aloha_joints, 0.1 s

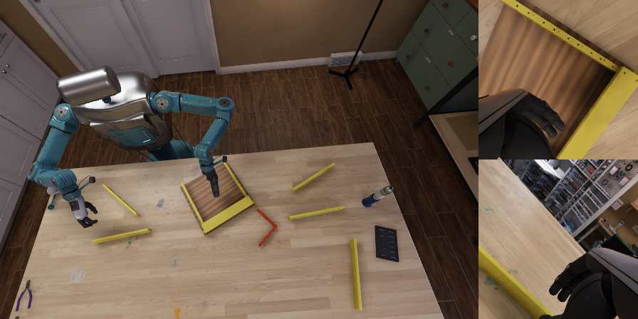R joints 82 31 -55 107 42 -95 53, 600 -127 175, 7 1 -100, 99 9 7, 29, tips 15 24 124, 21 67 125, 4 69 125. L joints 48 79 -32 114 66 -69 -138, 565 441 140, 93 10 -35, 34 13 93, 45, tips 15 -17 124, 21 -77 125, 4 -77 125. Torso joints 188. Base. Camera 917 564 1157, -46 1 -89, 13 99 -6
[0.844, 1.376, -0.552, 1.997, 1.147, -1.201, -2.413, 0.47, 0.015, -0.017, 0.124, 0.021, -0.077, 0.125, 0.004, -0.077, 0.125, 1.437, 0.534, -0.960, 1.876, 0.726, -1.651, 0.921, 0.30, 0.015, 0.024, 0.124, 0.021, 0.067, 0.125, 0.004, 0.069, 0.125, 0.188, 0.000, 0.000, 0.000]

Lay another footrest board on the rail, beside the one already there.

[0.843, 1.377, -0.552, 1.998, 1.148, -1.199, -2.414, 0.47, 0.015, -0.017, 0.124, 0.021, -0.076, 0.125, 0.004, -0.078, 0.125, 1.436, 0.422, -1.011, 1.708, 0.643, -1.569, 0.908, 0.09, 0.016, 0.038, 0.121, 0.021, 0.058, 0.123, 0.004, 0.064, 0.124, 0.188, 0.000, 0.000, 0.000]
